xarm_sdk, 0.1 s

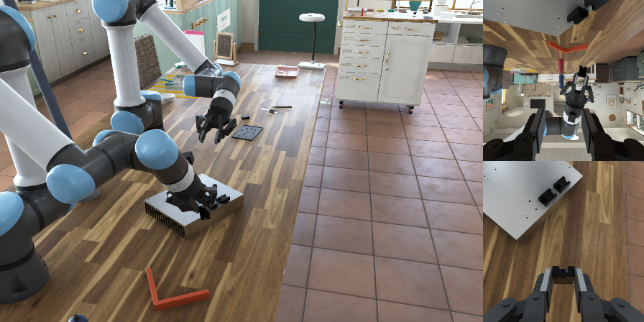R 492 -230 174, 13 56 -82, 96 12 24, 24. L 433 63 231, 0 -94 -34, 100 0 1, 40. Camera 802 -1122 781, -20 87 -46, 97 22 0
right.set_servo_cartesian([491.5, -229.7, 173.6, 164.0, -31.4, 105.8])
right.set_gripper_position(236)
left.set_servo_cartesian([432.5, 63.3, 230.8, 178.9, 70.2, 88.9])
left.set_gripper_position(396)

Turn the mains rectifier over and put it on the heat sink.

right.set_servo_cartesian([473.8, -182.0, 188.8, 165.4, -42.9, 104.1])
right.set_gripper_position(137)
left.set_servo_cartesian([432.6, 63.4, 230.8, 178.9, 70.2, 88.9])
